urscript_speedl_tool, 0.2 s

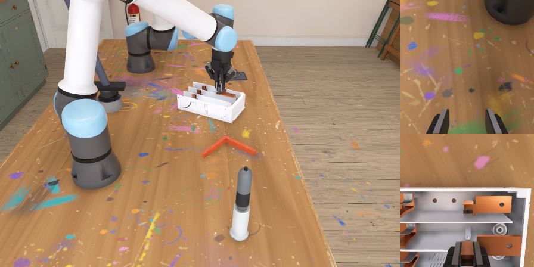R 80 560 1168, -1 100 -1, 88 1 -47, 12. L -158 539 1869, -6 94 -33, -99 -2 12, 42. Camera 1437, 0 56 83, 100 0 0

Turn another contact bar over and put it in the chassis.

speedl(in_tool([0.000, 0.000, 0.000, 0.00, 0.00, 0.00]), a=5) # right
rq_move(255) # right
speedl(in_tool([-0.162, 0.119, -0.054, -0.05, -0.64, 1.25]), a=5) # left
rq_move(130) # left
